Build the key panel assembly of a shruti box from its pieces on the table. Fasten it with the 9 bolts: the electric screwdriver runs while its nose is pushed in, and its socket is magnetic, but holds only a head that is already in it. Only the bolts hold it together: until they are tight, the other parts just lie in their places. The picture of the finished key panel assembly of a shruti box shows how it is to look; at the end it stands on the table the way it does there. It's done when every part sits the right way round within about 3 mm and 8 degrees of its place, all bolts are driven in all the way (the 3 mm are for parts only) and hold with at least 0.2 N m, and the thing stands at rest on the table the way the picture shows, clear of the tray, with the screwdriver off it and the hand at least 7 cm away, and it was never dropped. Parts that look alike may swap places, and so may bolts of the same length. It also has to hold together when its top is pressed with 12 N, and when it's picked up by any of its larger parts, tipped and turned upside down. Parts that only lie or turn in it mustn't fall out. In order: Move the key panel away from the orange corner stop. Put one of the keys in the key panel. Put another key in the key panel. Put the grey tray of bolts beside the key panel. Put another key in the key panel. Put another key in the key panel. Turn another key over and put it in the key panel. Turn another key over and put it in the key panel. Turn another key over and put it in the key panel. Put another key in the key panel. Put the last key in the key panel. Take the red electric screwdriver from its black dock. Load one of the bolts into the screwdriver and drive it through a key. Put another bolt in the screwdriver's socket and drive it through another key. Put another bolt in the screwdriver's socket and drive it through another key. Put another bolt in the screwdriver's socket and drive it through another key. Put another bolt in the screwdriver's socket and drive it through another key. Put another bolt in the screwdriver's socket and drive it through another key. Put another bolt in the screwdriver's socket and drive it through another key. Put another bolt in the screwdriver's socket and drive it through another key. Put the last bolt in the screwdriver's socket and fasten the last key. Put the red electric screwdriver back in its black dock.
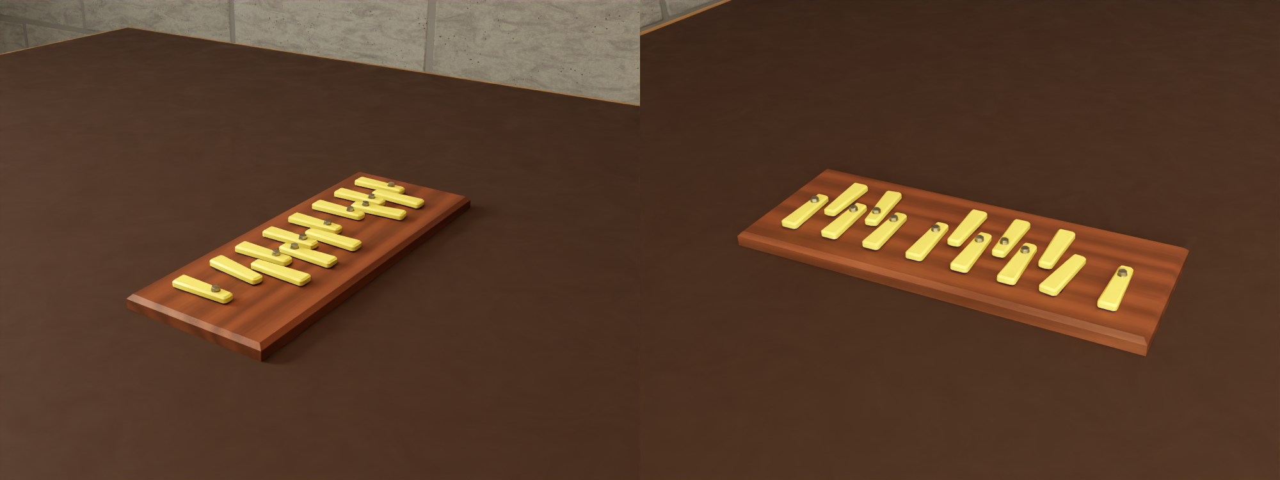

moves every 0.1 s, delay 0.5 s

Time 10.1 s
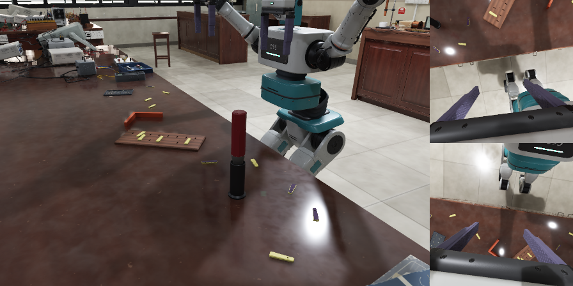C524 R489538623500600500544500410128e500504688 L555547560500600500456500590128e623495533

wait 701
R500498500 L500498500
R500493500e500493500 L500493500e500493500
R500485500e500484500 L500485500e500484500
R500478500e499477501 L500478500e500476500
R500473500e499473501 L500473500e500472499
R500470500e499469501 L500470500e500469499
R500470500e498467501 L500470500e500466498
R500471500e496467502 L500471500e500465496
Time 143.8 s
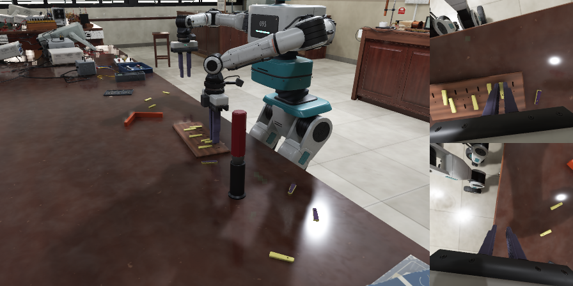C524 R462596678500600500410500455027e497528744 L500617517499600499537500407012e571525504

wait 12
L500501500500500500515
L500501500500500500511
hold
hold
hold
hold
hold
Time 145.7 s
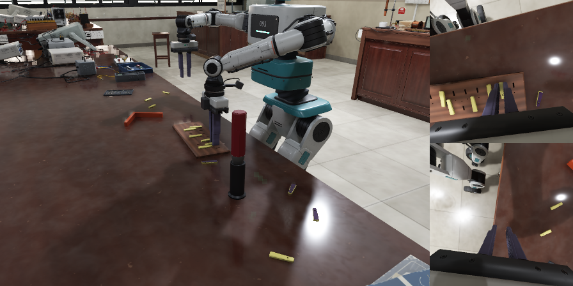C524 R462596678500600500410500455027e497528744 L500619517500600499537500407012e570526504

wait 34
R499500500500501500503 L500499500
R494501501499504500500 L500494500
R487502502498508500512 L500487500
R475503504496515499500 L504477499
R464504505494522498511 L511472498500500500504e514485496
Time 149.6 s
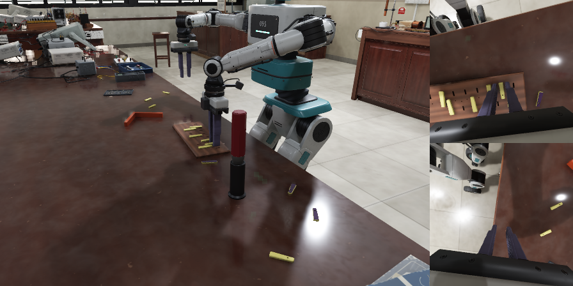C524 R462596678500600500410500455027e497528744 L500619517500600499537500407023e570526504

R456504506493527499500 L525474496
R453505507492529500510 L539479495
R451505508492530501500 L547484495
R450506508492531502511 L548485496
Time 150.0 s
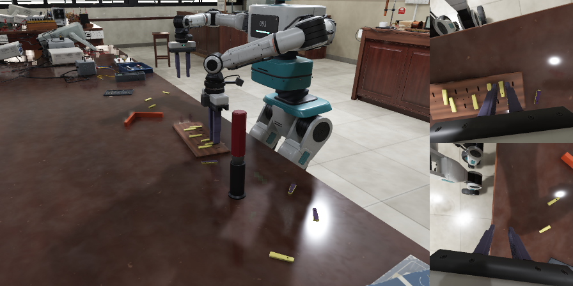C524 R458596679501600498407500464039e497528744 L500615517499600499537500407023e571525504

R449506508492531503500e492498492 L549486495
R449505508492531504511 L548487494
R448505508493531505500 L545489495
R447505508493531506511 L538491496501500498500
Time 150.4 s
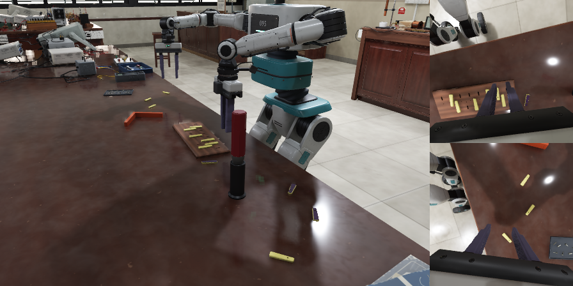C524 R439598681500599486400500504060e494528742 L513604515499600499537500407027e583519500

R446504508494531507500 L526493497
R446505509495531507511 L516495498
R445506509496531508500e484501479
R446507510496531509511 L502499499e501504501
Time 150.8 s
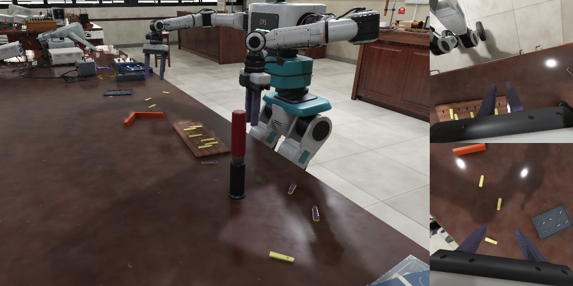C524 R417601685488597477412501548082e490528738 L533598513498600499537500407027e605520499

R447505511497530509500e482504472
R452506512498528508503
R464507508499521507500
R479516506500513504500
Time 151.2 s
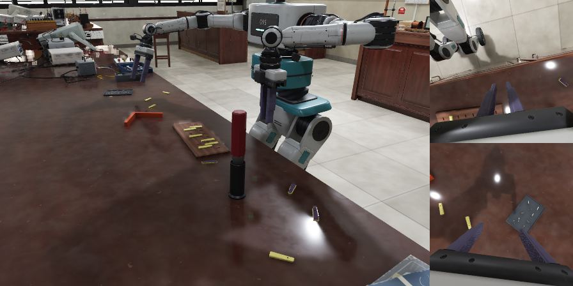C524 R394603688470593478443501582104e484530731 L544596512500600500537500407027e618524500

R489515503501506503500
R496513500
R499507500
hold
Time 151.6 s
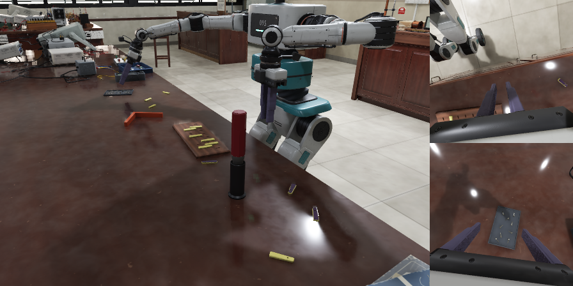C524 R373606693453588491482501598118e476532718 L544595512500600500537500407027e618524500

hold
hold
hold
hold
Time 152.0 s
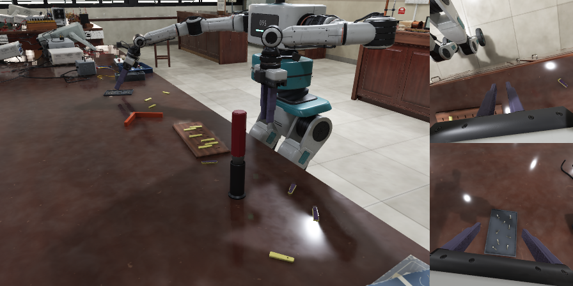C524 R369612694450587495491500600118e474536712 L544596512500600500537500407027e618524500

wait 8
R500503501
R499506502
R498509502500499500500
R498511502
R499511502500499500500
R500510502
R500509501
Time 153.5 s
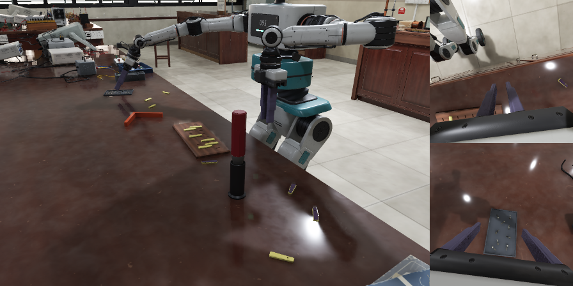C524 R368612694450586495490500600118e474536711 L544596512500600500537500407027e618524500

R499508500
R500506499
R500502500
hold
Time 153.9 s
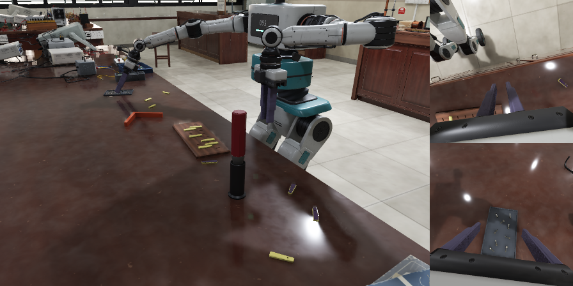C524 R368617695450587495489500599118e473539709 L544596512500600500537500407027e618524500

hold
hold
hold
R500500500500500500460
